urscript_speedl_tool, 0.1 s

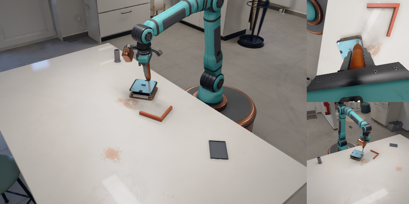R -31 746 1371, 10 99 11, -22 13 -97, 31. Base. Camera 1691, 0 57 82, 100 0 0

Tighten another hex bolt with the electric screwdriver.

speedl(in_tool([0.000, 0.000, 0.000, 0.00, 0.00, 0.00]), a=5)
rq_move(254)
set_base([0.000, 0.000, 0.00])
